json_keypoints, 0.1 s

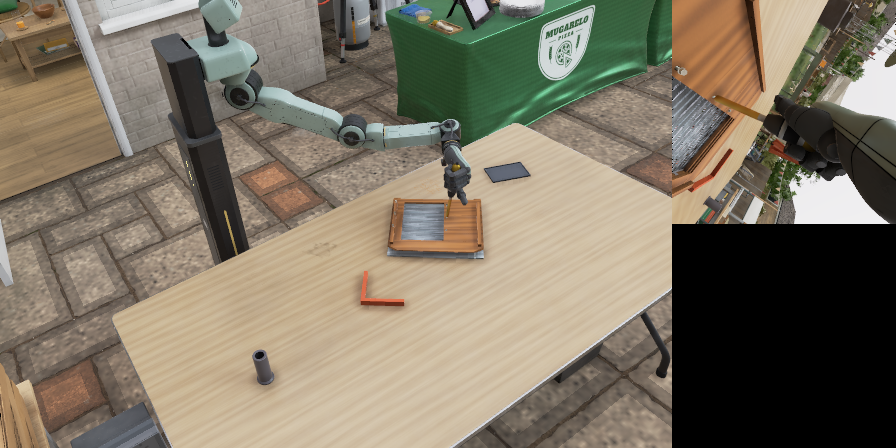R 493 -590 173, -93 -32 -19, 34 -93 -10, 0, tips 80 114 95, 28 39 86, 7 37 71, -15 37 63. Base. Camera -449 -1860 1331, 31 71 -63, 88 -47 -10
{"arm": {"points": [604.7, -551.7, 195.5, 489.8, -580.8, 174.0, 496.7, -599.5, 171.9], "thumb": [80.1, 114.1, 94.7], "index": [27.7, 38.6, 85.9], "middle": [6.6, 37.0, 70.5], "ring": [-15.2, 37.1, 63.1]}, "base": [0.0, 0.0, 0.000]}

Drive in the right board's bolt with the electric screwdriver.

{"arm": {"points": [604.4, -552.5, 188.9, 489.2, -581.2, 168.5, 496.2, -600.4, 166.3], "thumb": [79.3, 114.1, 95.4], "index": [28.1, 38.9, 82.7], "middle": [6.2, 39.4, 69.5], "ring": [-15.3, 39.4, 60.4]}}
